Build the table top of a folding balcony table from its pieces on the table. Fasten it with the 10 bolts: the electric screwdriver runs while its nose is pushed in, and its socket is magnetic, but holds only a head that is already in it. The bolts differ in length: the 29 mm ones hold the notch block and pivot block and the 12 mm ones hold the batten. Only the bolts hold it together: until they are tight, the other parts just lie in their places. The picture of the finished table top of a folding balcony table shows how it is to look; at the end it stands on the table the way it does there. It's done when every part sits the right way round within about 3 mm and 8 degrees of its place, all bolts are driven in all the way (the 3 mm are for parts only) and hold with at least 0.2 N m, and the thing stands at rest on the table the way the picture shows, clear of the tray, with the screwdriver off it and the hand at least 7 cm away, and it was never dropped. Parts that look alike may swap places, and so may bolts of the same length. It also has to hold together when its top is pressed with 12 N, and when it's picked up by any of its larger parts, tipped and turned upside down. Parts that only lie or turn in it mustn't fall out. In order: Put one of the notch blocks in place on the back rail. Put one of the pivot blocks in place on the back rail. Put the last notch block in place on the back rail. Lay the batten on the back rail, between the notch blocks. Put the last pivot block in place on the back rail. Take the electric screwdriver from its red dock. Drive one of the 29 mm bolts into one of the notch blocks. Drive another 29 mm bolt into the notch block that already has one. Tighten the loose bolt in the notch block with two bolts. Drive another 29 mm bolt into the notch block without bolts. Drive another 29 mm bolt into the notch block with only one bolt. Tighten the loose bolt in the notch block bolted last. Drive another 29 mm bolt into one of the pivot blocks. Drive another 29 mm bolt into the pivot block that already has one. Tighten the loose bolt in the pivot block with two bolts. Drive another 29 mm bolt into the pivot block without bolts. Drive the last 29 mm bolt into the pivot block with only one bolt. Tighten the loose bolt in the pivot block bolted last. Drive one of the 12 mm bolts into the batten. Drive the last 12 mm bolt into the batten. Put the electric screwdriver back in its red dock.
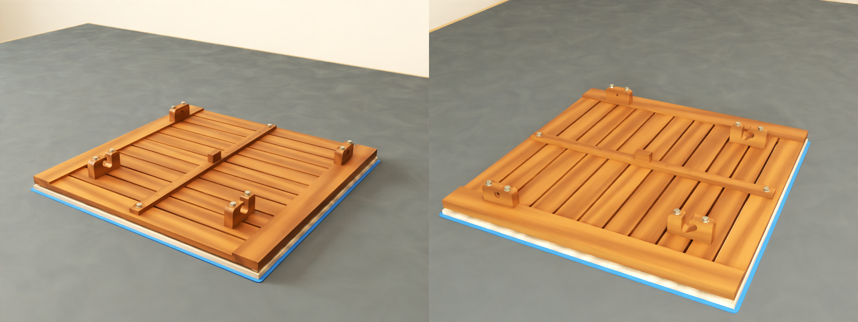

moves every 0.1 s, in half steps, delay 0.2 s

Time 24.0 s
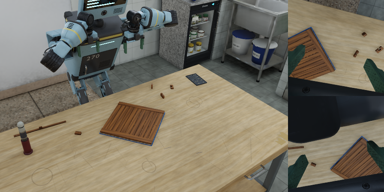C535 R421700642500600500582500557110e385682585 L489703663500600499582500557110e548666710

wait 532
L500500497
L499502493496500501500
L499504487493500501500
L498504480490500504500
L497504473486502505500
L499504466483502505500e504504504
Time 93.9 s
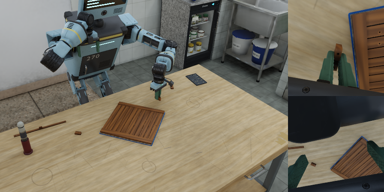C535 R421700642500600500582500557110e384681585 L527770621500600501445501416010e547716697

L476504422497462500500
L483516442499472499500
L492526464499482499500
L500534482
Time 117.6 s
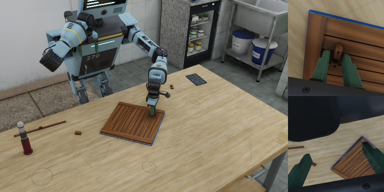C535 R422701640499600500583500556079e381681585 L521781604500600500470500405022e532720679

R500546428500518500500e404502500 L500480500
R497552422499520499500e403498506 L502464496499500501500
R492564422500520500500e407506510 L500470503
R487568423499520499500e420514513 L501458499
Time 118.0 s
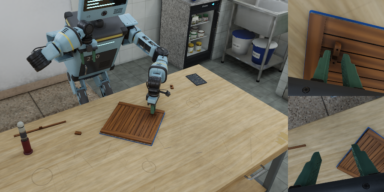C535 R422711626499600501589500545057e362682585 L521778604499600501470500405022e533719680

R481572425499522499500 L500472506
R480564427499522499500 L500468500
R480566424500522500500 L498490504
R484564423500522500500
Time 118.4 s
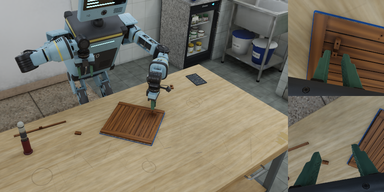C535 R418727607500600501596500528057e347688587 L521770604499600500470500405022e534715680

R487566423500522500500
R492564422499520499500e477524507
R492564422497520500500 L500500500e500500500
R486564421497522500500e484524506
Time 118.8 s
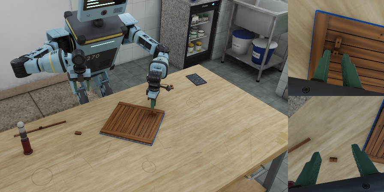C535 R416742590500600502599500513057e340695589 L521770604499600501470500405022e535716680

R486564421499522499500
R487574423500522500500
R493564423499520499500
R493568429500520500500
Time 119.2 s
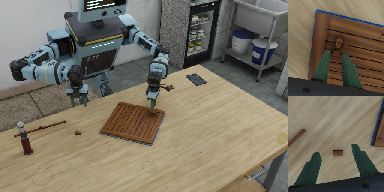C535 R413754575500600501600500498057e337701590 L521769604499600500470500405022e535716680

R493566439499518501500
R494562452499512501500
R499554472499506499500
R501546489499504499500
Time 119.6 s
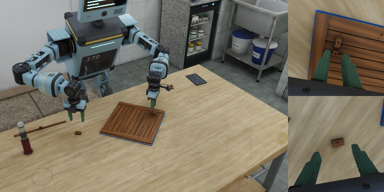C535 R411768562500600501599501486057e340706589 L521769604499600500470500405022e535716680

R501534499
R501522501
R501512501
hold
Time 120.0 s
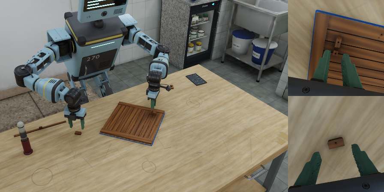C535 R412776560500600501599500484057e341709589 L521769604499600500470500405022e535716680

hold
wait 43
R500504500
R500510500
R500518500500498500500
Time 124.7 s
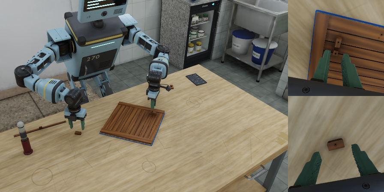C535 R412777561500600501599500484057e341709589 L521769604499600500470500405022e535716680

R500526500500496500500
R500532500
R500532500500498500500
R500526500
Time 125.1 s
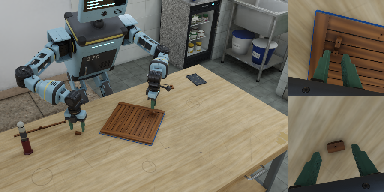C535 R412781561500600501599500486057e342711589 L521769604499600500470500405022e535716680

R500516500
R499510501
hold
hold
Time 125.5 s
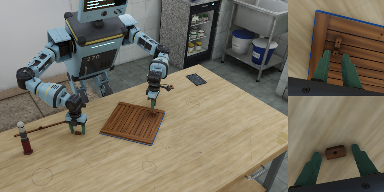C535 R412786561500600501599500486057e342713589 L521769604499600500470500405022e535716680

R501498499500500500460
R501500499500500500460
R500500500500500500460
R500500500500500500463
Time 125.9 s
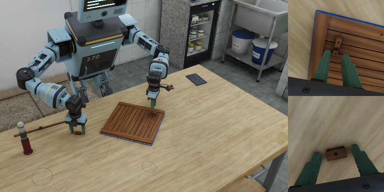C535 R412786561500600501599500486044e343713589 L521769604499600500470500405022e535716680

hold
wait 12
L500500500500500500506
R501492501 L494494503500502500500
R503480503 L484486506500506500500
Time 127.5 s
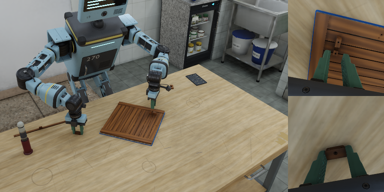C535 R412786561500600501599500486036e343713589 L521769604499600500470500405022e535716680

R509460508501500499500 L469470514500512500500
R518444514503502497500 L453452523500520500500
R530438524508506491500 L440438529500526500500
R543444542514512482500 L433432533500530500500
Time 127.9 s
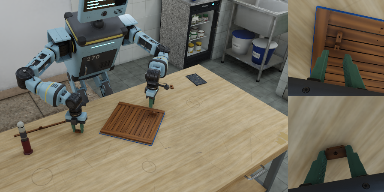C535 R413780562501600502599499486036e342710589 L516764606499600500464500407028e536713681

R555456555521518473500 L429432534500532500500
R566464567530524465500e490500504 L429432537500532500500e500456494
R572468575538526461500 L430432539501532501500e500440494
R574468576540526461500 L431432537501530501500e496430493
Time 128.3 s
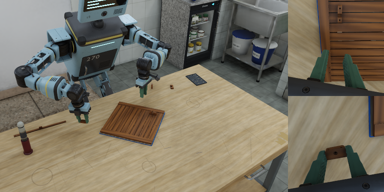C535 R423769572517598513596486475036e341709589 L502750613500600499444499417028e537707681

R574470576542526463500 L430434533501530501500e487434488
R577472574543524464500 L426434528501530501500e478430485
R578470572546522464500 L433448525501526501500
R577472576547520466500 L452474521501520499500
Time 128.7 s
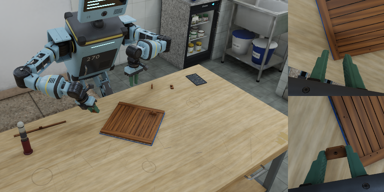C535 R439762588547582533583473451036e340712590 L487735621500600500426499433028e535692679

R578468575549520467500 L474500513500512500500
R579466574551518467500 L489522502501506501500
R578466572551514467500 L497530500
R575468572551512470500 L500524497
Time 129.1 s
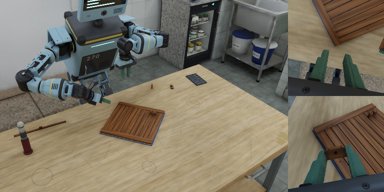C535 R456755604569553549567476430036e343721591 L477731625500600500418500443028e533690677

R568470568550508472500e540574512 L501514499
R562472560547506474500 L500506500e501498501
R548478545538504479500
R532482530525502486500
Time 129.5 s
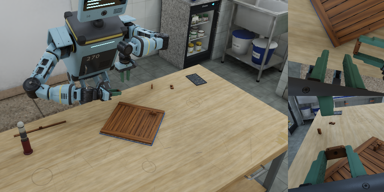C535 R471748619581516557559492419036e351736594 L477736624500600501418500443028e533692676

R516494518515502492500 L500502500500500500500
hold
L500500500
hold
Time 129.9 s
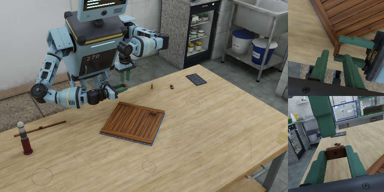C535 R477745625583499556556501417036e355743597 L477735624500600500418500443028e533691677

hold
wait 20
L500504500
L500510500
L500520500
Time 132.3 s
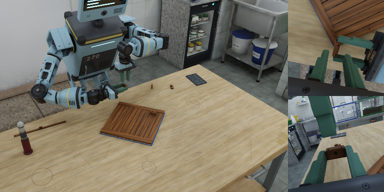C535 R477745625583499557557500417036e355743597 L477736624500600500418500443028e533691677

L501530501
L501534501
L500532500
L499526499500502500500
